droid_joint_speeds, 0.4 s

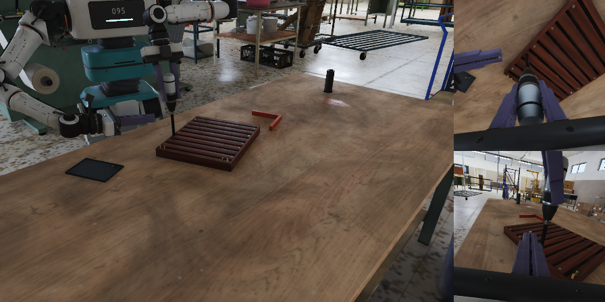R joints 40 42 -68 84 -28 50 -107, 439 -9 100, 0 99 -11, 100 0 0, 2. L joints 95 24 -92 107 -106 87 -96, 484 56 182, 34 1 -94, 0 100 1, 37. Torso joints 341. Base. Camera 1524 -322 559, -77 44 -47, 49 87 0

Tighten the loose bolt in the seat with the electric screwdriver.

[0.00, 0.00, 0.00, 0.01, 0.00, 0.00, 0.00, 1.00, 0.02, 0.00, 0.02, 0.00, 0.03, 0.02, 0.00, 1.00, 0.000, 0.000, 0.000, 0.000]
